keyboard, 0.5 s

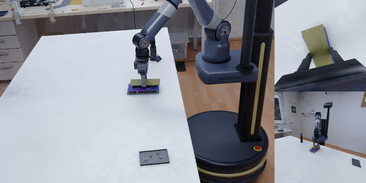R -27 843 1528, 0 100 2, -9 2 -100, 62. Base. Camera 900, -4 51 86, 100 8 0

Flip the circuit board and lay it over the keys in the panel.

> a2 f8 w2 k1 q1 x10
